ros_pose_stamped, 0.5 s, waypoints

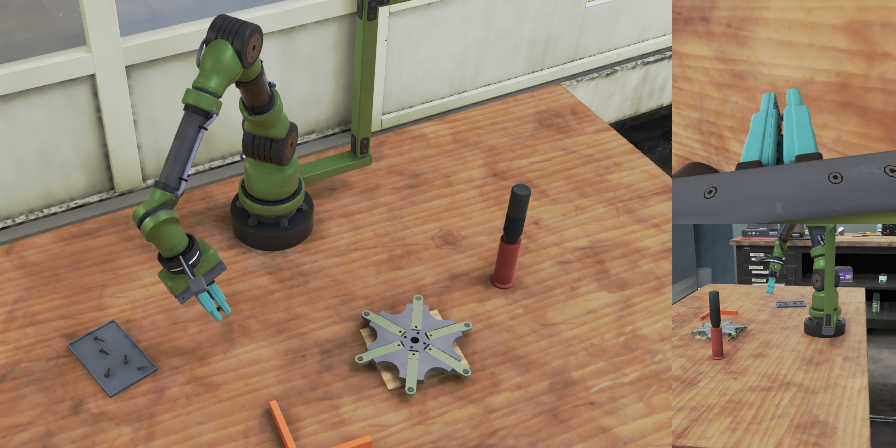R 273 -219 113, 19 34 -92, 20 -93 -30, 8. Camera 1294 -541 1290, -65 35 -68, 45 89 3
pose: {position: {x: 0.2729, y: -0.2186, z: 0.1132}, orientation: {x: -0.976, y: -0.082, z: -0.112, w: 0.165}}
gripper: {position: 0.0082}

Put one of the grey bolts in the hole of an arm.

pose: {position: {x: 0.3684, y: -0.0423, z: 0.1234}, orientation: {x: -0.874, y: -0.264, z: -0.318, w: 0.255}}
gripper: {position: 0.0001}
